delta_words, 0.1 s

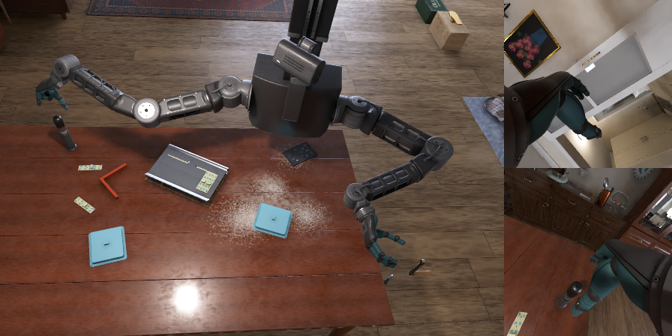R -736 1145 1121, -3 99 -12, -99 -1 12, 69, tips 15 -12 123, 15 101 125, 6 43 77, -10 40 67. L 545 1071 488, 83 0 -55, 55 0 83, 75, tips 15 -2 125, 21 -92 126, 4 -92 125, -12 -92 122. Base. Camera 1419, 6 80 59, 100 -8 0

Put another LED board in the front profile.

R close 3t501507500i500497499m500500499r500500500 L open 1t500500500i500500500m500500500r500500500 B500500500
